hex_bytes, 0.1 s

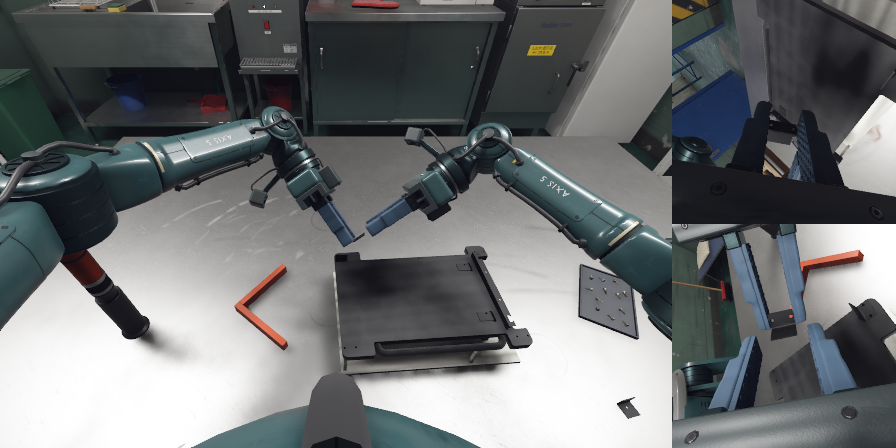R 64 368 380, -81 53 -26, 12 58 81, 40. L 17 387 372, 57 63 -53, 11 58 81, 23. Base. Head 0 44. Camera 1327, 0 69 72, 100 0 0

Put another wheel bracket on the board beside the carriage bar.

7FF7F883980B7F67FEA94800800800800800800D0F800800800800800
